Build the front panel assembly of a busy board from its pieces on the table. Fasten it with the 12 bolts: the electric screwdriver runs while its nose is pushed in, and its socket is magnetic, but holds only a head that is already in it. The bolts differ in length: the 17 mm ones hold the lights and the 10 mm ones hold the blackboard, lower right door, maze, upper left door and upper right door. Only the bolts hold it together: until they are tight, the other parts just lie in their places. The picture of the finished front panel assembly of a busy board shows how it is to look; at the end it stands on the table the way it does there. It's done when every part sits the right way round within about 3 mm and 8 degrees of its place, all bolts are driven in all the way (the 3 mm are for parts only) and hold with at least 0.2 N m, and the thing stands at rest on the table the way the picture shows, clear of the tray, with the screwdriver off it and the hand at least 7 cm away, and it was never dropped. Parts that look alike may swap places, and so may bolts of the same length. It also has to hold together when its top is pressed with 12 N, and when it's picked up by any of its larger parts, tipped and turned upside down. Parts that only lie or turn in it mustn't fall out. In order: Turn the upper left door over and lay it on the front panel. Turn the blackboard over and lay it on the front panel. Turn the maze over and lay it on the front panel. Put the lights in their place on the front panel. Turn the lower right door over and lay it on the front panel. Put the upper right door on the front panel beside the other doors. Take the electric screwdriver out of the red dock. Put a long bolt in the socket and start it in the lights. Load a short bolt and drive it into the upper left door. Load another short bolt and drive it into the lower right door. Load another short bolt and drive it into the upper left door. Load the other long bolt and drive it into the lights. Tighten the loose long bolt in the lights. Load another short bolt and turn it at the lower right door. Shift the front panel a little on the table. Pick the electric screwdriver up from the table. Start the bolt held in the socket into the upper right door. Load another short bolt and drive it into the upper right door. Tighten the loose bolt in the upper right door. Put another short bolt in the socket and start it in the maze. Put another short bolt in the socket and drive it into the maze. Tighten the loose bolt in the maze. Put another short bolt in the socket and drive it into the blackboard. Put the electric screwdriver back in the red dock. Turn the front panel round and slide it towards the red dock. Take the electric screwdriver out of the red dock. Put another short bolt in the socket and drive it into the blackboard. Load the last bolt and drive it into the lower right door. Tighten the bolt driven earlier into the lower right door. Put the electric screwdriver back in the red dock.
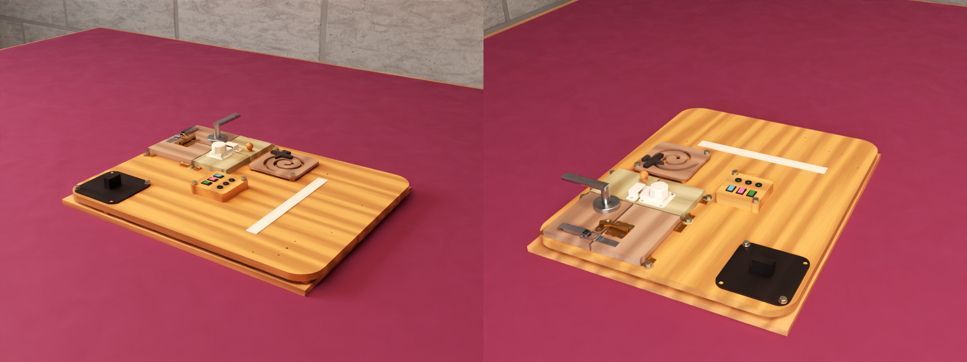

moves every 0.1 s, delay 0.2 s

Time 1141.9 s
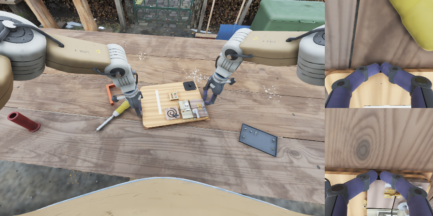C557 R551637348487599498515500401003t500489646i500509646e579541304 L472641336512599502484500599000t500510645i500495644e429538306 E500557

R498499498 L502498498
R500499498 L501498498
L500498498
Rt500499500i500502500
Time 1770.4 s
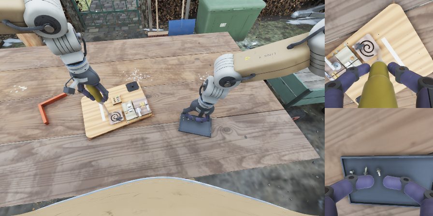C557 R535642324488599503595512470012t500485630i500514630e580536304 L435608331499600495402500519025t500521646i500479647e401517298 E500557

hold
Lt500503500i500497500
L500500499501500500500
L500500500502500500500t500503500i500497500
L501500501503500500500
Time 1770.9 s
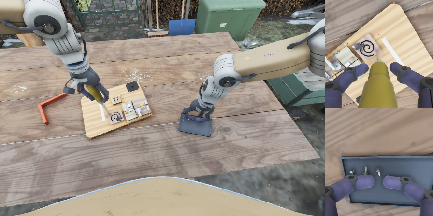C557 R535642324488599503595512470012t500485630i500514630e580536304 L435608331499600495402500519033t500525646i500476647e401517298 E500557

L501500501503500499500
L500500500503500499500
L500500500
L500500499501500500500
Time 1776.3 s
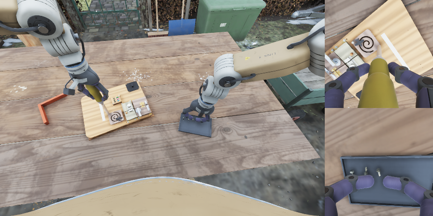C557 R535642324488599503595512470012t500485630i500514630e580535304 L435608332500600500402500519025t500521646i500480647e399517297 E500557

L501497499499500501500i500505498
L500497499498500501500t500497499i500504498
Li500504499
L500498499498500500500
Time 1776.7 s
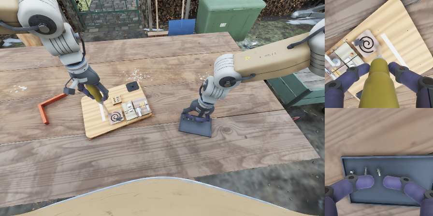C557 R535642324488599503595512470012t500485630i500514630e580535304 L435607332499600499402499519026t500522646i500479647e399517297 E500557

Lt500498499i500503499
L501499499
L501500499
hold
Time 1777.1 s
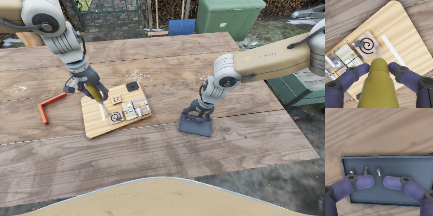C557 R535642324488599503595512470012t500485630i500514630e580535304 L435607332499600497402500519026t500522646i500479647e400517298 E500557

L500501498
hold
hold
hold
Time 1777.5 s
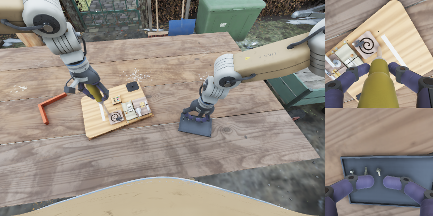C557 R535642324488599503595512470012t500485630i500514630e580535304 L435608332499600497402500519026t500522646i500479647e400517298 E500557

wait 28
Lt500499500i500502500
Li500501500
Lt500501500i500499500
Lt500502500i500498500
hold
hold
Lt500503500i500496500
hold
L500500499501500500500t500503500i500496500
hold
hold
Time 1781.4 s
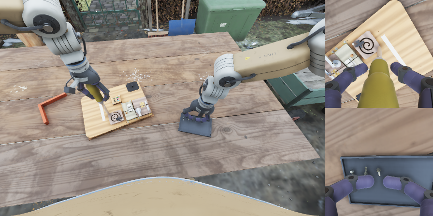C557 R535642324488599503595512470012t500485630i500514630e580535304 L435608332499600497402500519035t500526646i500474647e400517298 E500557

L501500499
L501500499501500500500
hold
hold
Lt500499500i500502500
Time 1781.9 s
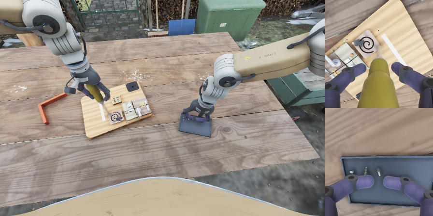C557 R535642324488599503595512470012t500485630i500514630e580536304 L435608332499600499402500519038t500527646i500473647e400517298 E500557

Lt500495500i500506500
hold
Lt500495500i500506500
Lt500495500i500506500
Lt500499500i500506500
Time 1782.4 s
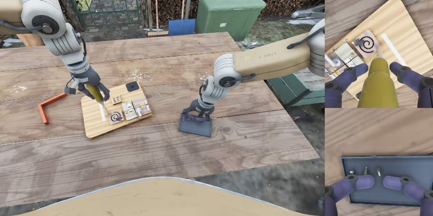C557 R535642324488599503595512470012t500485630i500514630e580536304 L435608332499600499402500519030t500524646i500477647e400517298 E500557

Lt500492497i500512496
Lt500480492i500528487
Lt500470485i500541475
Lt500469483i500543472
Lt500468483i500544472
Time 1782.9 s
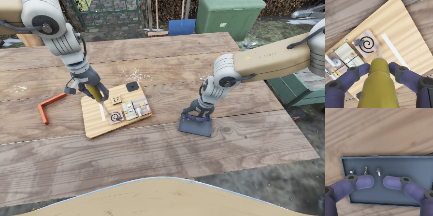C557 R535642324488599503595512470012t500485630i500514630e580535304 L435608332499600499402500519024t500521646i500481647e400517298 E500557

Lt500469484
hold
hold
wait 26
L500502499
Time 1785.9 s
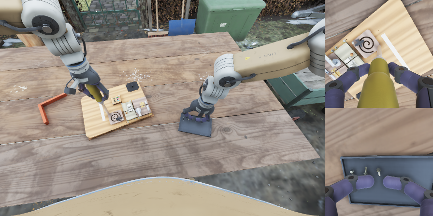C557 R535642324488599503595512470012t500485630i500514630e580535304 L435608332499600499402499519022t500520645i500481647e400517298 E500557

L500504499
L500506498
L500508498
L500508498
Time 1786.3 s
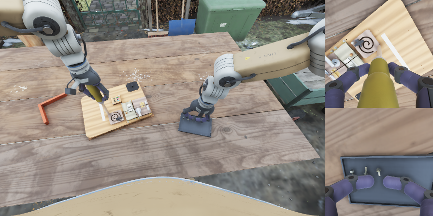C557 R535642324488599503595512470012t500485630i500514630e580536304 L435609333499600499402499519022t500520645i500481646e400518298 E500557

L499510498
L499511498
hold
L499512498
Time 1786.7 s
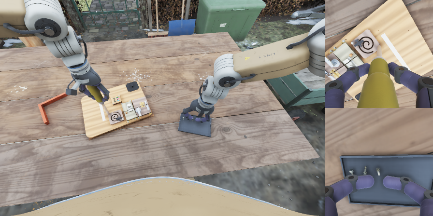C557 R535643324488599503595512470012t500485630i500514630e579536304 L435610333499600499402499519022t500520645i500481646e400519299 E500557

hold
L498512497
hold
hold
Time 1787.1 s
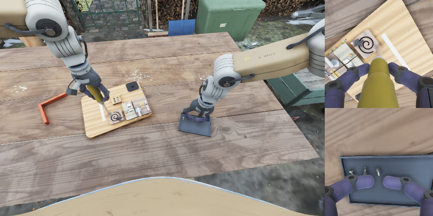C557 R535643325488599503595512470012t500485630i500514630e579536305 L435610333499600499402499519022t500520645i500481646e400519299 E500557

L499512497
L499513497
hold
hold
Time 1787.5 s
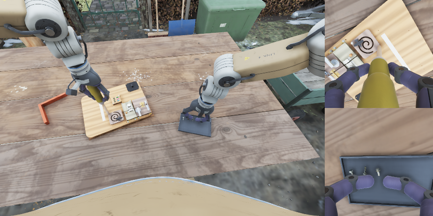C557 R535643325488599503595512470012t500485630i500514630e579536305 L435610333499600499402499519022t500520645i500481646e400519299 E500557

L498512498
hold
hold
hold
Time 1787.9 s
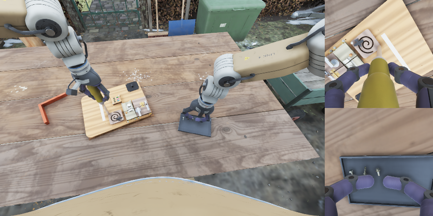C557 R535643325488599503595512470012t500485630i500514630e579536305 L435610333499600499402499519022t500520645i500481646e400519299 E500557

hold
Le493538504
Re502503500
Li500543473
hold
L499512497
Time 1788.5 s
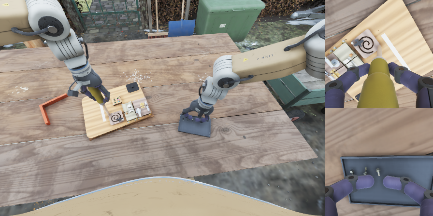C557 R535644325488599503595512470012t500485630i500514630e579537305 L435612333499600499402499519022t500520645i500481646e398529300 E500557

hold
hold
hold
hold
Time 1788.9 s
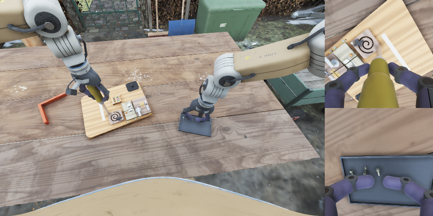C557 R535642325488599503595512470012t500485630i500514630e580536305 L435610333499600499402499519022t500520645i500481646e397527300 E500557

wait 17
Le502503501
L499506498
L500498499500500500500e504491500
L500490499e504484499
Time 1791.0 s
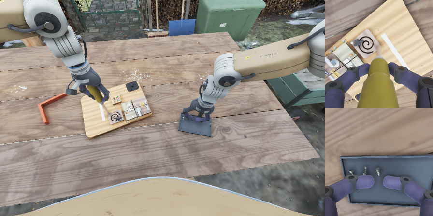C557 R535642325488599503595512470012t500485630i500514630e580536305 L435610333499600499402499519022t500520645i500481646e397527300 E500557

L501482497e504480498
L508478494e507478498
L516478491501500500500e511479499
L526486488501500500500e517483501
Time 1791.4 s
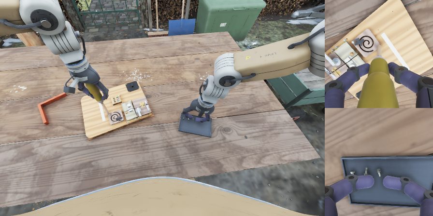C557 R535642324488599503595512470012t500485630i500514630e580536303 L435606332499600499402499519022t500520645i500481646e399521298 E500557

L533496485501500500500e521489505
L532505485
L526509488501501499500
L516511491
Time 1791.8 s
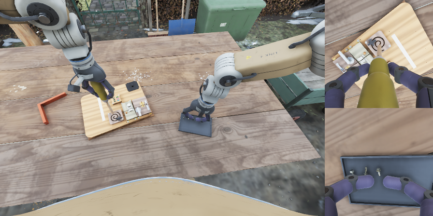C557 R535642324488599503595512470012t500485630i500514630e580536304 L445601328499600501402499519022t500520645i500481646e404513298 E500557

L507507495
L502503497
hold
hold
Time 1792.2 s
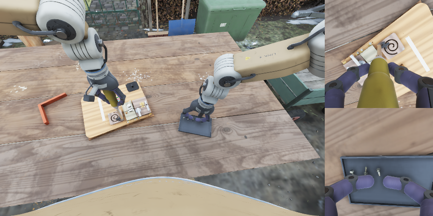C557 R535642324488599503595512470012t500485630i500514630e580536304 L453606324499600501402499520022t500520645i500481646e409516301 E500557

hold
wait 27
L500499499
L501500499
L501500499
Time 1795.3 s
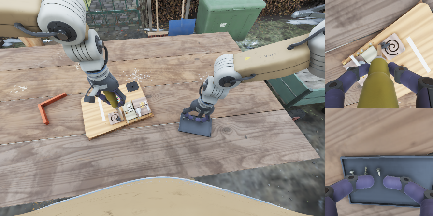C557 R535642324488599503595512470012t500485630i500514630e580536304 L453606324500600501402499520022t500520645i500481646e409516301 E500557

hold
L500499499
L500500499
L500500499
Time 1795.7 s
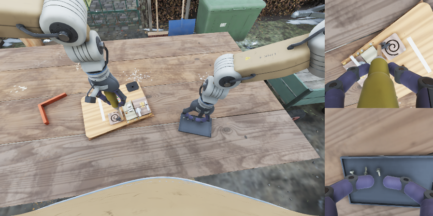C557 R535643324488599503595512470012t500485630i500514630e580536304 L453607324500600501402499520022t500520645i500481646e409516301 E500557

L500500499
L500500499
L500498499
hold
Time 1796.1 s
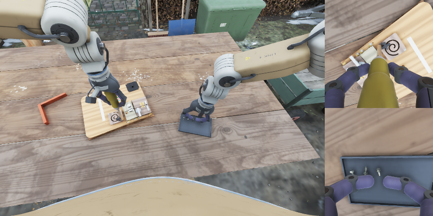C557 R535642324488599503595512470012t500485630i500514630e580536304 L453608325500600501402500520022t500520645i500481646e409517301 E500557

hold
hold
hold
hold
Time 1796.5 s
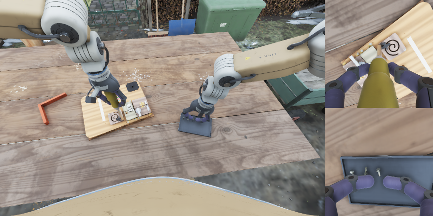C557 R535643324488599503595512470012t500485630i500514630e580536304 L453607325500600501402500520022t500520645i500481646e409517301 E500557

hold
hold
hold
hold
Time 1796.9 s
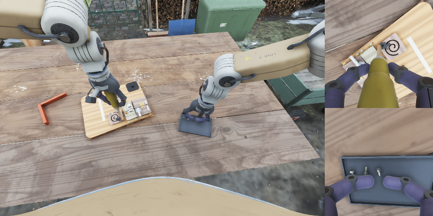C557 R535643324488599503595512470012t500485630i500514630e580536304 L453607325500600501402500520022t500520645i500481646e409517301 E500557

L500499499
L499499499
L499499498
L500499497
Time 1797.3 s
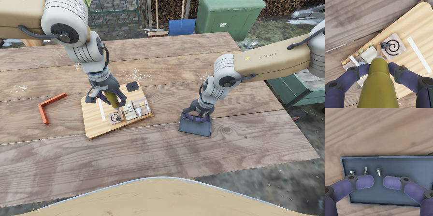C557 R535643324488599503595512470012t500485630i500514630e580536304 L453608325500600501402500520022t500520645i500481646e409517301 E500557

hold
L501499497
hold
L502499499
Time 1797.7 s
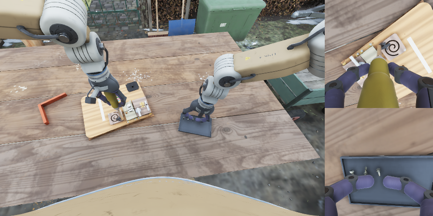C557 R535643324488599503595512470012t500485630i500514630e580536304 L453608324500600502402500520022t500520645i500481646e408517301 E500557

hold
L501499500
L500499500
L499499500
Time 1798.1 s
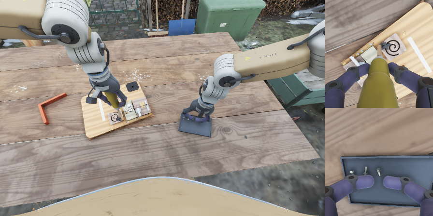C557 R535643324488599503595512470012t500485630i500514630e580536304 L453608324499600502402499520022t500520645i500481646e409517301 E500557

L499499499
L500498498
L500499498500505500500
L500499498500513500500
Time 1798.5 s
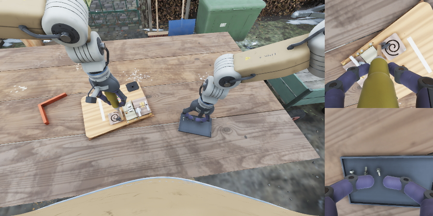C557 R535643324488599503595512470012t500485630i500514630e580536304 L453608325500600501402499520022t500520645i500481646e409517301 E500557

L500498498500518500500
L500499498500519500500
L500499499500519500500
L500498499500519500500
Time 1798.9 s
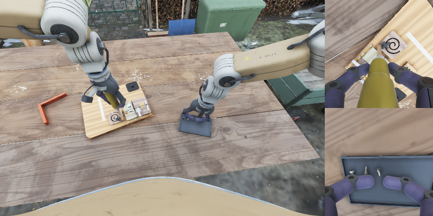C557 R535643324488599503595512470012t500485630i500514630e580536304 L453608324500600501406499535022t500520645i500481646e409517301 E500557

L500499499500519500500
L500499498500519500500
L500499498500519500500
L500499498500519500500
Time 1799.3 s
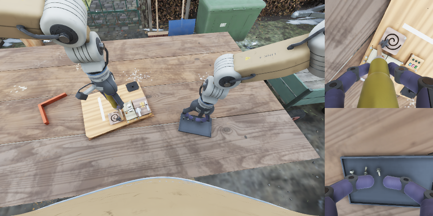C557 R535643324488599503595512470012t500485630i500514630e580536304 L453608325500600501420499561022t500520645i500481646e409516301 E500557

L501499498500519500500
L500499499500519500500
L500499499500519500500
L500498499500519500500
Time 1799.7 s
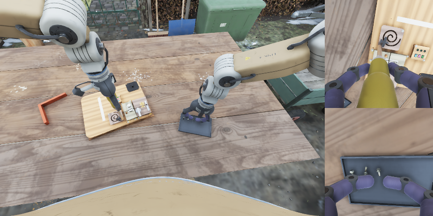C557 R535643324488599503595512470012t500485630i500514630e580536304 L453608324501600501441499581022t500520645i500481646e409515301 E500557

L500498499500519499500
L501499499500518499500i500544472
L501499498500513500500
hold
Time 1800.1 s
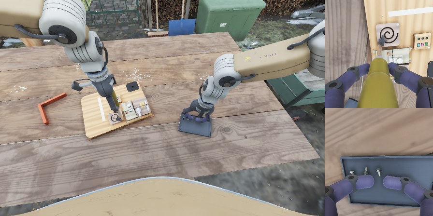C557 R535643324488599503595512470012t500485630i500514630e580536304 L453608324501600501469500595022t500520645i500481646e409514300 E500557

hold
hold
Le486553508
hold
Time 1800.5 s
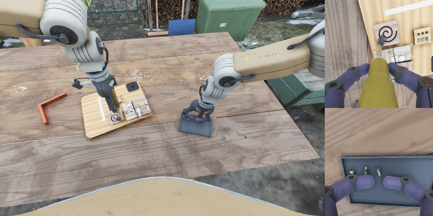C557 R535643324488599503595512470012t500485630i500514630e580536304 L453608324501600501477500597022t500520645i500481646e410514300 E500557

L495499499
L498498499
L500496498e502494500
L500494499
